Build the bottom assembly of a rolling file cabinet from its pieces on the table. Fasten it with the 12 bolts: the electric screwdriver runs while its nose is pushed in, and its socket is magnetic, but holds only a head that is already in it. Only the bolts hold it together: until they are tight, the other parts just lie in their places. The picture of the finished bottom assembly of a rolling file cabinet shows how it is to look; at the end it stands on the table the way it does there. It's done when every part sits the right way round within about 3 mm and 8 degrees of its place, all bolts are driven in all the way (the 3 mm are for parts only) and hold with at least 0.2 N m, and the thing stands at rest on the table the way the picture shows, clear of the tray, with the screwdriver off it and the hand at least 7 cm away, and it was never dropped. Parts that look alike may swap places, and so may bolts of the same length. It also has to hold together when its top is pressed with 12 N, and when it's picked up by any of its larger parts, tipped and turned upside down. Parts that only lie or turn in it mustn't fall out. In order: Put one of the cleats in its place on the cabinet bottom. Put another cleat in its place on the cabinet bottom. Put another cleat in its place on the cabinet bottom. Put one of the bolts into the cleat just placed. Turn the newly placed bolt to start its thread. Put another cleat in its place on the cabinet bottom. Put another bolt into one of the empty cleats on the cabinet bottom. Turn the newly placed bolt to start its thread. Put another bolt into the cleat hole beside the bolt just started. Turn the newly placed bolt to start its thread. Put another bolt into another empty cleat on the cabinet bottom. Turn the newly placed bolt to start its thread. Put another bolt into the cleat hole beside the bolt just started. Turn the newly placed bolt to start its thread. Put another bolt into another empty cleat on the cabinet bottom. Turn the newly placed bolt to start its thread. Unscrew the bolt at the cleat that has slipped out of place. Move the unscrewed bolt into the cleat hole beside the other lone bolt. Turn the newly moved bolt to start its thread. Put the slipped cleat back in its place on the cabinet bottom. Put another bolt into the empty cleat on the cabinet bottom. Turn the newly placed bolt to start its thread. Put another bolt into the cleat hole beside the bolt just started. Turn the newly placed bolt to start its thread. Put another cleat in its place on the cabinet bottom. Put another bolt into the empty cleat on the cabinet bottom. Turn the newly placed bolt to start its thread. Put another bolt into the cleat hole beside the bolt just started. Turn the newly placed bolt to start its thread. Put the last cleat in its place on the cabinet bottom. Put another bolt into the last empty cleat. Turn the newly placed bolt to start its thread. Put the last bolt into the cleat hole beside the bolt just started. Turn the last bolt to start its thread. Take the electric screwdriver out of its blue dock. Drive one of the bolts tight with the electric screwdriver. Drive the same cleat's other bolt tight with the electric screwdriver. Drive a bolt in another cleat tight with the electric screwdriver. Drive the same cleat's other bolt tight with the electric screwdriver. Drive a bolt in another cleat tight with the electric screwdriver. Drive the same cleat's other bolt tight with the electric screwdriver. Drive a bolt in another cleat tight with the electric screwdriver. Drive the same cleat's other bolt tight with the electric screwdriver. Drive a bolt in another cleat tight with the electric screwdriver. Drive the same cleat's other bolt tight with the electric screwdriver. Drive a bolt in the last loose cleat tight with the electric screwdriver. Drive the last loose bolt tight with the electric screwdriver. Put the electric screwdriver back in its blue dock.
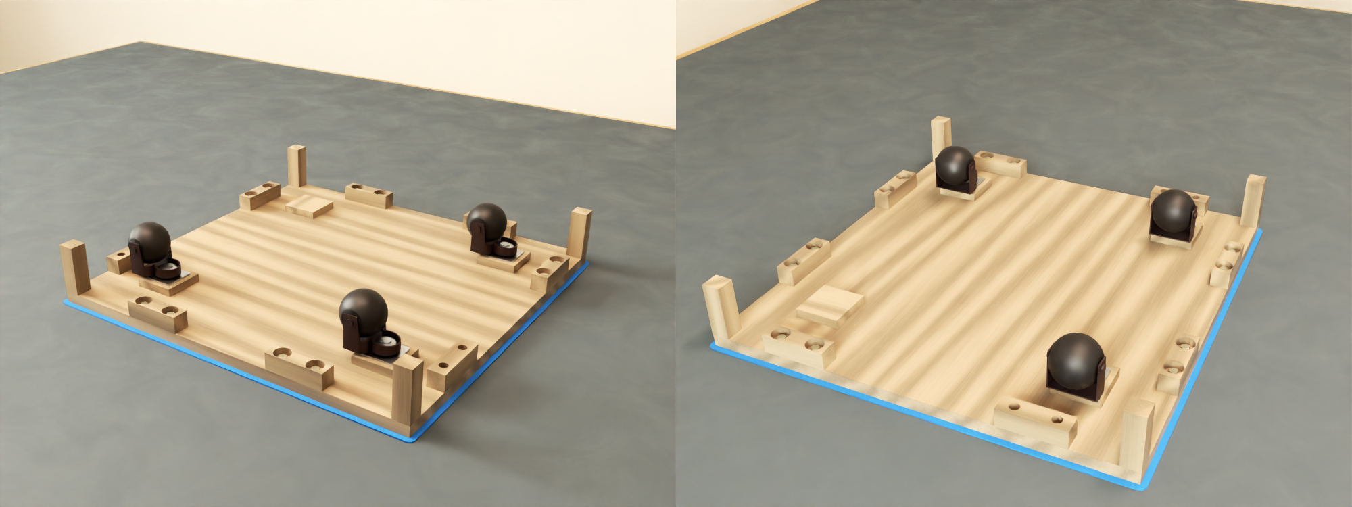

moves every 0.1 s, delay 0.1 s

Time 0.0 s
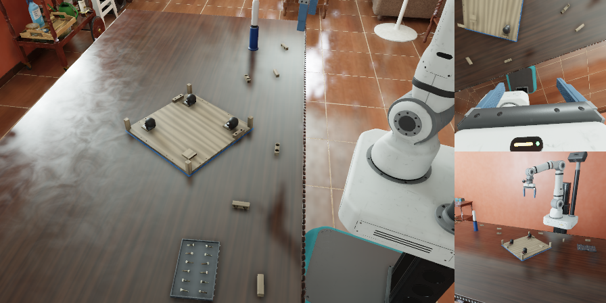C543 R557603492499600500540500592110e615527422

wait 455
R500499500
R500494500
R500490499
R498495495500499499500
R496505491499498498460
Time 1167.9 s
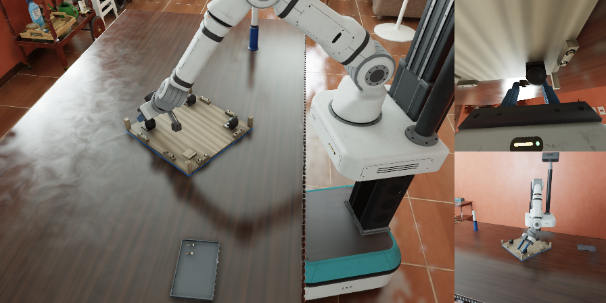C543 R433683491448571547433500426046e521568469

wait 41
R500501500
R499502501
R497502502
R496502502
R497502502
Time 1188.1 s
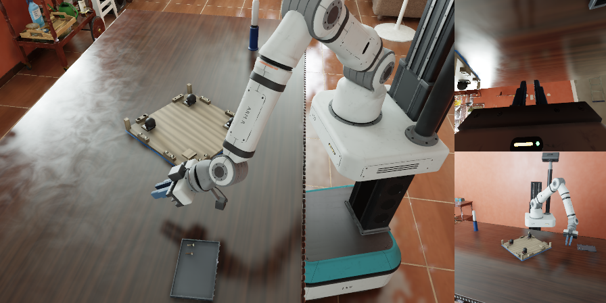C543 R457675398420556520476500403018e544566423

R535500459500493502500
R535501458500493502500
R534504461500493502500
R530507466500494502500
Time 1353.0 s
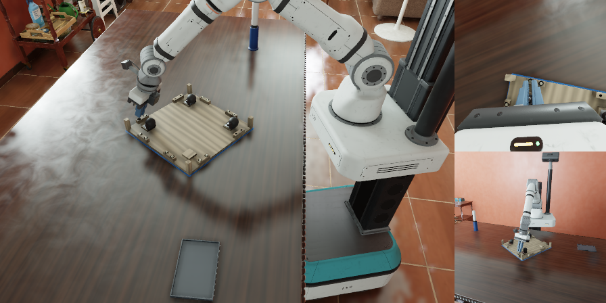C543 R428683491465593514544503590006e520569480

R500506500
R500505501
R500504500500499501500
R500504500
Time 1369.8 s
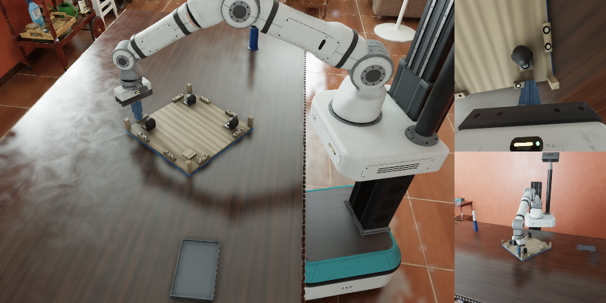C543 R426687492499600500433499425000e510588485

R500502501501464500500
hold
R500502500500514499500
R501502500500538500500
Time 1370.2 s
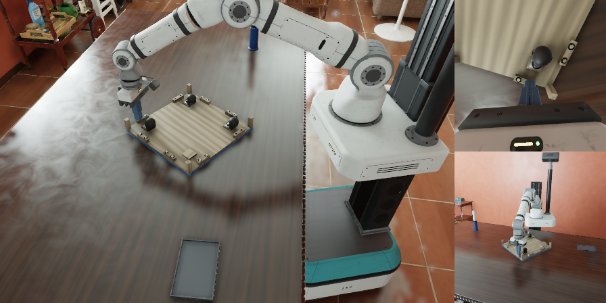C543 R426687492499600501467500406000e510588485

R501502500500550500500
R501502500500553500500
R500502500500553500500
R500502500500553500500
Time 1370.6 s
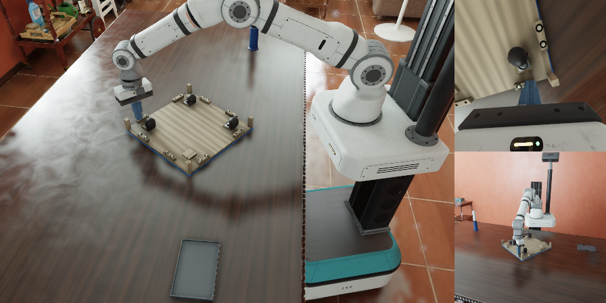C543 R426687492500600500413500451000e510588485

R500502500500553500500
R500502500500553500500
R500502500500553500500
R500502501500553500500
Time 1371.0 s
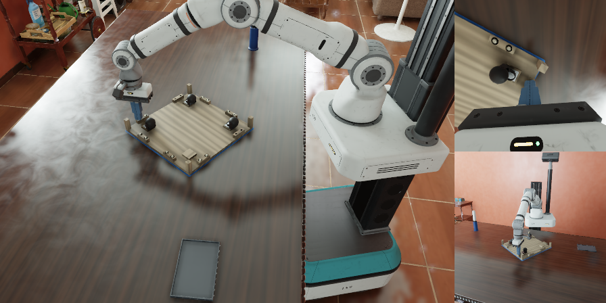C543 R426687492500600500407500536000e510588485

R500502501500553500500
R500502500500552500500
R500502500500552500500
R500502500500552500500
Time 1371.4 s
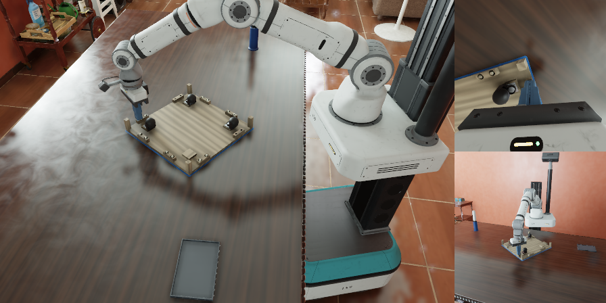C543 R427687492500600500458500591000e510588485

R500502500500553500500
R500502500500553500500
R500502500499552500500
R500502500499552500500
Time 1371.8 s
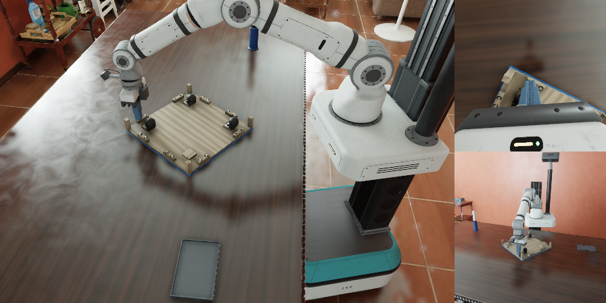C543 R427687492499600499534501594000e510588485

R500502500500553500500
R500502500500553500500
R499502500500552500500
R499503500500552500500
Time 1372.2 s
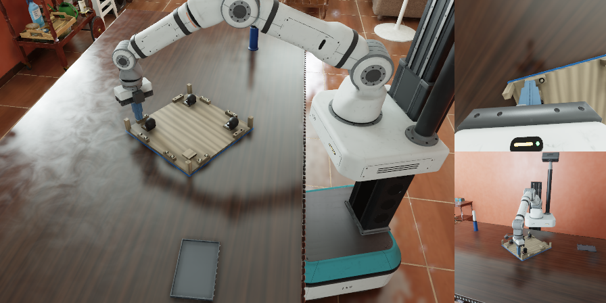C543 R427687491499600499586501552000e510588485

R499502500500553500500
R500502500500553500500
R500502501500552500500
R500502501500552500500
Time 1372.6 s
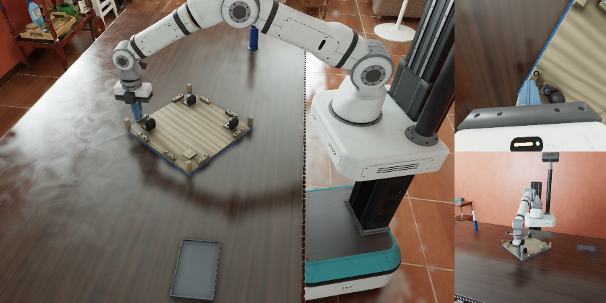C543 R426687491499600500595501468000e510588485

R500502501500553500500
R500502501500553500500
R500502501500552500500
R500502501501551500500
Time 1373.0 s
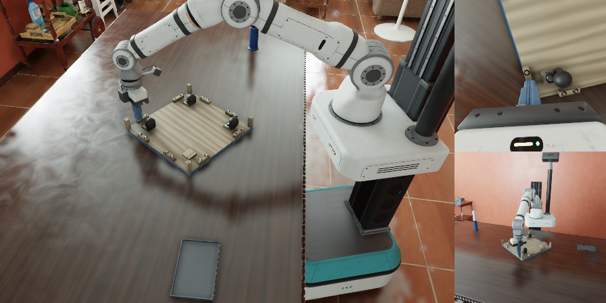C543 R426687491499600500545500411000e510588485

R500502501501535500500
R500502501500514500500
R500502501500503500500
hold
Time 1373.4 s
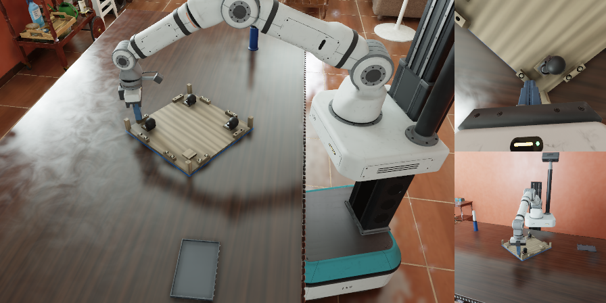C543 R426687492499600500514500401000e510588485

hold
hold
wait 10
R500501501
R500500500
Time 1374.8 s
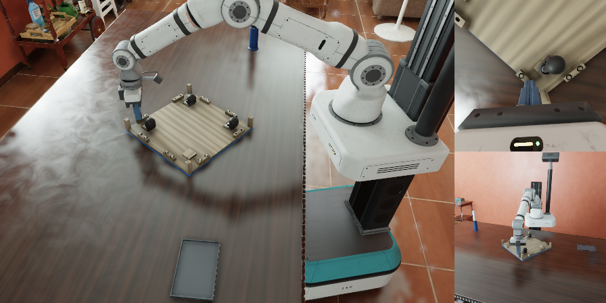C543 R426687492499600500514500401000e510588485

R500499500500499500514
hold
hold
hold
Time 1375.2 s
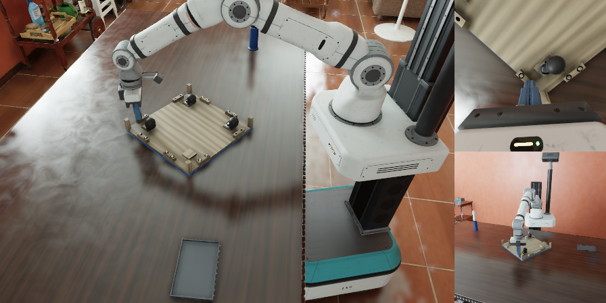C543 R426687492499600500515500401004e510588485

hold
R500499500
hold
R500501500
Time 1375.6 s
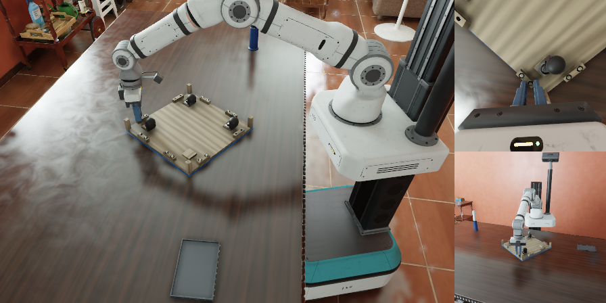C543 R426687492499600500515500401014e510588485

R500503500
hold
hold
R500500500500500500495
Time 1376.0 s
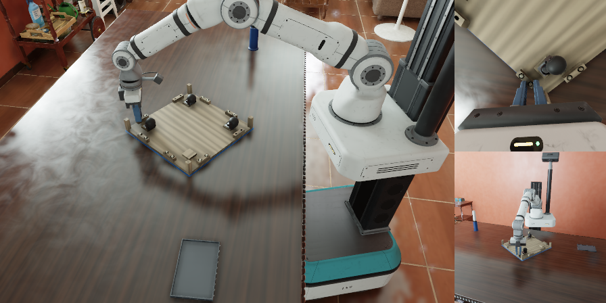C543 R426688492499600500515500401014e510588485

hold
R500500500500500500495
R501499500500500500496
R501499500500500500497
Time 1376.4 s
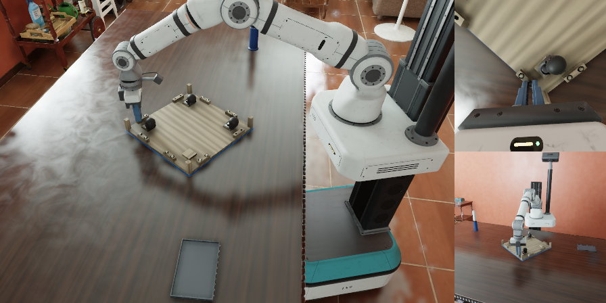C543 R426688492499600500515500401008e510588485

hold
R500500500
hold
hold
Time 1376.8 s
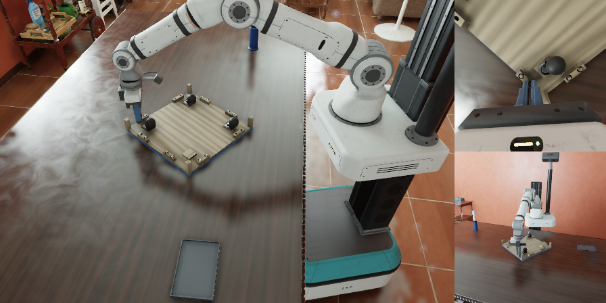C543 R426688492500600500515500401005e510588485

R500500500500500500497
hold
hold
R500500500500500500504
hold
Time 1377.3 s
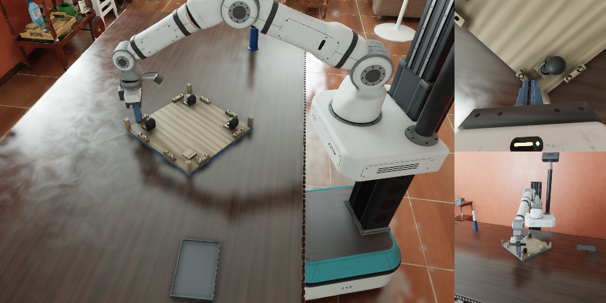C543 R426688492500600500515500401005e510588485

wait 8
R500499500
hold
R500498501
R500497500
R500500500
hold
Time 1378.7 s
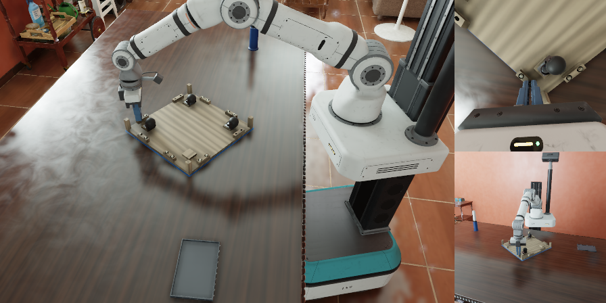C543 R426688492500600500515500401005e510588485

hold
hold
hold
hold
hold
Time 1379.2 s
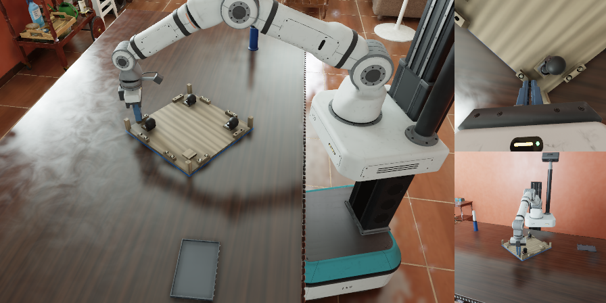C543 R426688492500600500515500401005e510588485

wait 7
R500500500500500500514
R500500500500500500508
hold
hold
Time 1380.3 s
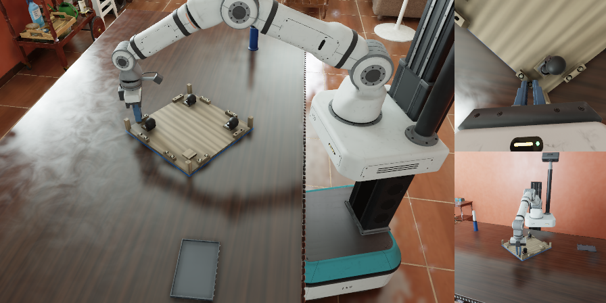C543 R426688492500600500515500401013e510588485

R500499500
R500498500
R500496500
R500494501
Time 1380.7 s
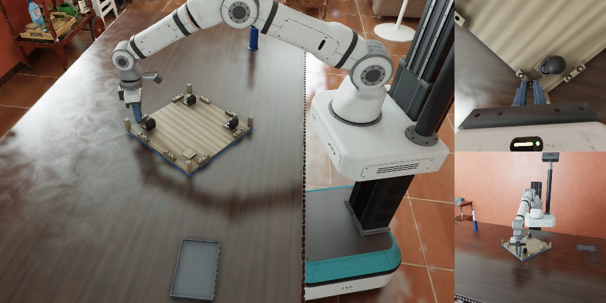C543 R426687492500600500515500401013e510588485

R500494501
R500494500
R500495499500494500500
R500497499500476500500
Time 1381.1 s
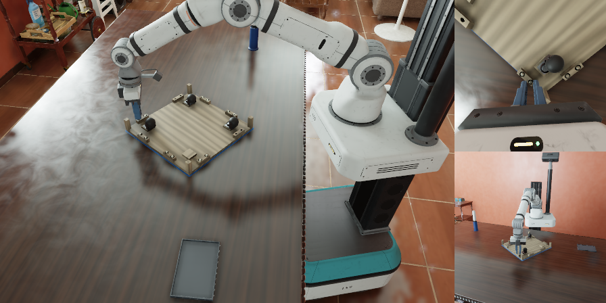C543 R426685492500600500518500402013e510587485

R500499500500459500500
R500500501500451500500
R500500500500450500500
R500500500500450500500
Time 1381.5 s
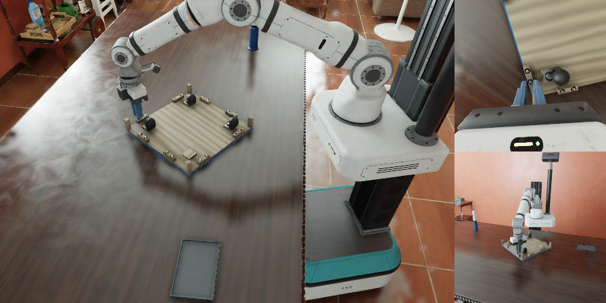C543 R426685491500600500568500427013e510587485

R500500500500450500500
R501500500500450500500
R501500500500450500500
R501499500500451500500
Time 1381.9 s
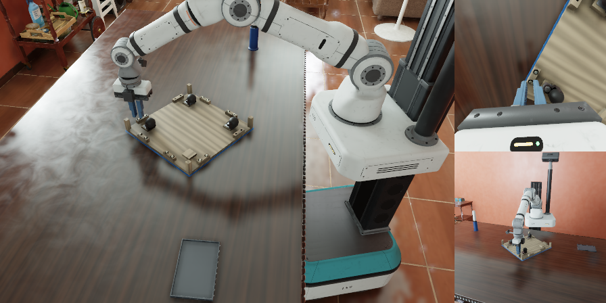C543 R426685491499600500600501492013e511587485

R500499500499451500500
R500500500499450500500
R500501500500456500500
R501500500500475500500
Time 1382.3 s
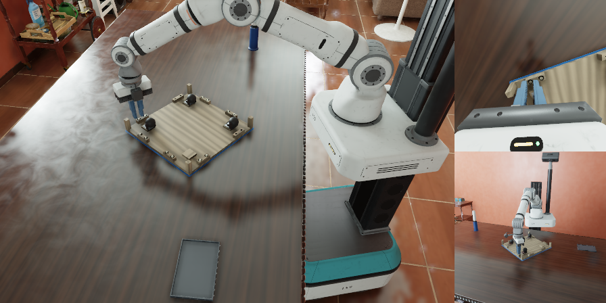C543 R427685491499600499575501566013e511587485

R500499500500492500500
hold
R500500500
hold
hold
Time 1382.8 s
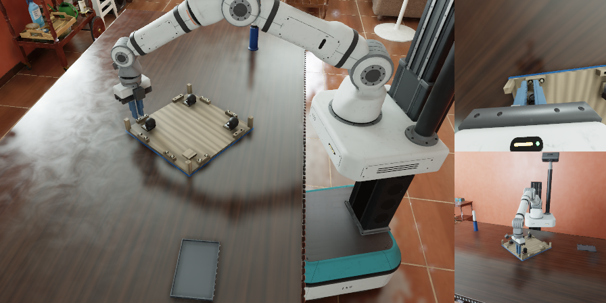C543 R427685491499600499570501571013e511587485

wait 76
R502497502
R504493506500500500537
R509490512
R515489519500501500500
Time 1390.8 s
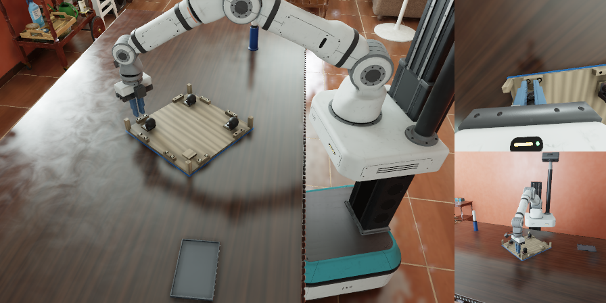C543 R428683494499600499570501571018e512584486

R520486526500502500500
R523484532500503500500
R526484536500503500500
R528484539500503500500
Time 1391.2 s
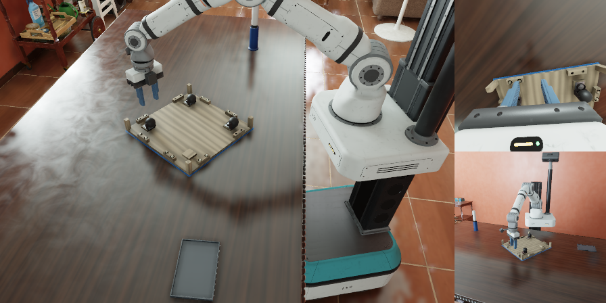C543 R436677505499600499573501569049e517576491

R530483542500503499500
R532483543500503499500
R533484542501503500500
R533484540501503500500
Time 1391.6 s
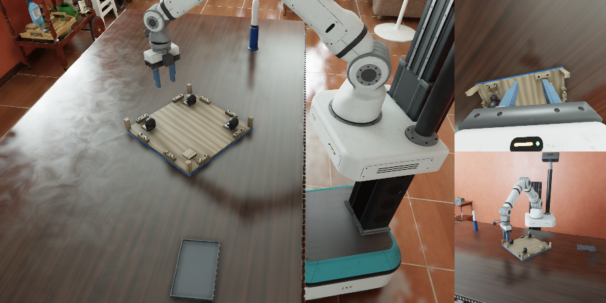C543 R451669525499600499576501565050e528564501

R532483539500503499500
R530483541500503499500
R530483542500503500500
R530484541500503500500
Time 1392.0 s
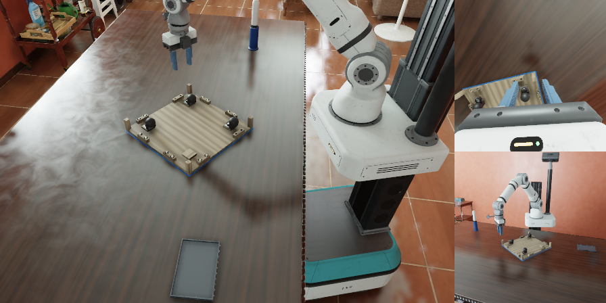C543 R464662542499600499579501562050e538557508

R531484541500503499500
R530484542501503499500
R531484542501503500500
R531484541500503500500
